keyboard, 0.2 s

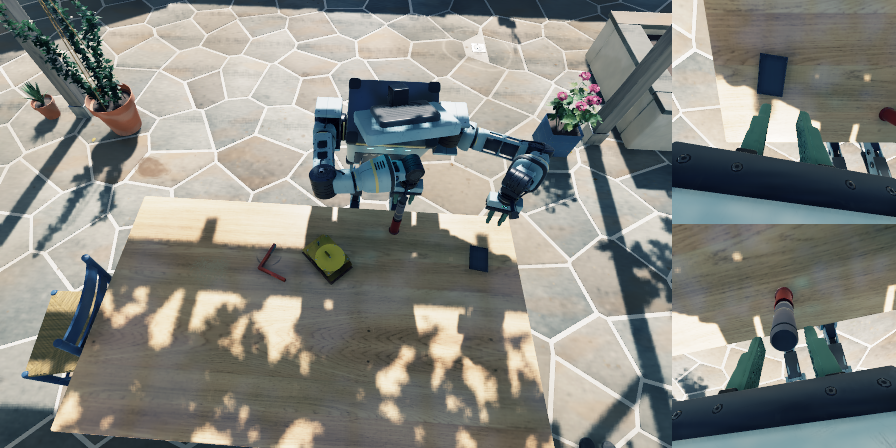R 268 1181 793, 0 100 1, -100 0 7, 46. L 590 1147 680, -1 99 -15, -96 3 29, 30. Base. Camera 2187, 0 86 50, 100 0 0

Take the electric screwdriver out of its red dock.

R> f16
